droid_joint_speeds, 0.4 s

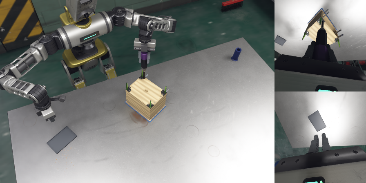R joints 100 64 -79 91 -85 111 -62, 439 -370 1051, -1 0 -100, 100 0 -1, 12. L joints 76 53 -42 125 94 -109 30, 376 193 1067, 25 -19 -95, 62 78 1, 34. Torso joints 374. Base. Camera 1176 -326 2148, -49 29 -82, 52 85 -1

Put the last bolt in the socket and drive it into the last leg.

[0.00, 0.01, 0.00, 0.01, 0.00, -0.01, 0.00, 0.89, 0.24, 0.01, -0.14, -0.08, 0.12, 0.02, 0.01, 0.79, 0.003, 0.000, 0.000, 0.000]
